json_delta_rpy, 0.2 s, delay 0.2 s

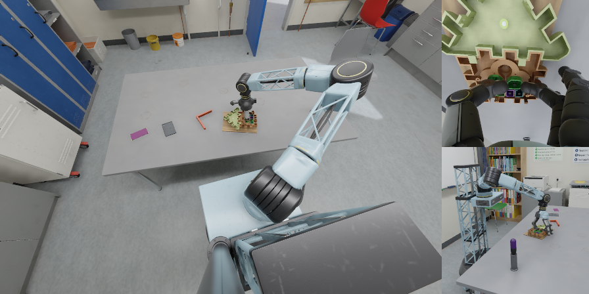R 652 -189 41, -6 -19 -98, 95 -32 1, 22, tips 0 -25 158, 30 94 176, 0 20 160, -30 94 177. Base. Camera 3 186 878, 47 -13 -88, -26 -96 0

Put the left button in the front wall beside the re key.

{"arm": {"position": {"x": -0.7, "y": 0.3, "z": 0.6}, "rotation": {"roll": -0.2, "pitch": 0.1, "yaw": 0.2}, "grip": 0.16, "middle": {"middle_x": 0.0, "middle_y": 0.9, "middle_z": -1.0}}}
